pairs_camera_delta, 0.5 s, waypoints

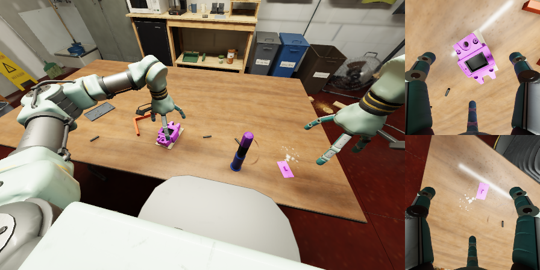R 406 31 437, 0 63 77, -98 -17 14, 142, tips 0 -82 147, 71 41 147, -71 41 147. L -155 -51 614, 1 63 77, -92 -29 25, 142, tips 0 81 147, 70 -41 146, -70 -41 147. Base. Camera 549, 0 -63 -78

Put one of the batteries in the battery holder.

R: position x=+0 y=+0 z=+0 rotation rx=+0.0 ry=+0.2 rz=-0.1 | L: position x=-30 y=+1 z=+0 rotation rx=+0.4 ry=+0.9 rz=+1.3 grip=-38 thumb thumb_x=+0 thumb_y=-21 thumb_z=+5 index index_x=-28 index_y=+16 index_z=+6 middle middle_x=+27 middle_y=+16 middle_z=+6 | base forward=+0 left=+0 turn_left=+0.0
